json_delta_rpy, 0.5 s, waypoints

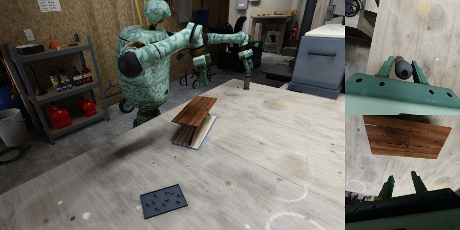R 461 -300 283, 24 4 -97, -18 98 -1, 46. L 664 349 165, 35 -20 -92, -47 -88 1, 48. Base. Camera 607 -1167 601, -30 82 -48, 95 31 -6

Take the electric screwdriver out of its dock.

{"right": {"position": {"x": -0.1, "y": -0.1, "z": -0.1}}, "left": {"position": {"x": 0.6, "y": -0.1, "z": -2.2}, "rotation": {"roll": 0.0, "pitch": -0.2, "yaw": 0.0}}, "base": {"forward": 0.0, "left": 0.1, "turn_left": 0.0}}
